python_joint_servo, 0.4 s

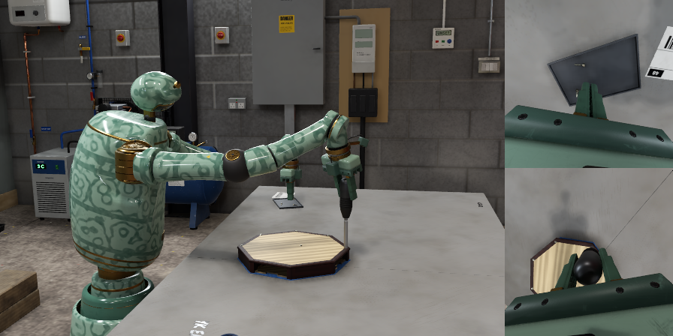R joints 104 23 -52 43 107 -121 20, 732 -274 962, 22 16 -96, 58 -81 -1, 36. L joints 71 36 -30 67 100 -139 -142, 628 393 793, 1 0 -100, 40 92 0, 2. Torso joints 184. Base. Camera 417 -1952 1373, 3 98 -19, 100 -3 -2
right.servo_j([1.810, 0.407, -0.911, 0.750, 1.875, -2.105, 0.357])
right.gripper.move(0.036)
left.servo_j([1.236, 0.621, -0.519, 1.167, 1.742, -2.418, -2.487])
left.gripper.move(0.002)
torso.move(0.184)
base.move(0.000, 0.000, 0.000)

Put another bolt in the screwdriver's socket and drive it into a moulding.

right.servo_j([1.802, 0.405, -0.912, 0.742, 1.866, -2.094, 0.346])
right.gripper.move(0.026)
left.servo_j([1.292, 0.638, -0.549, 1.176, 1.842, -2.498, -2.407])
left.gripper.move(0.000)
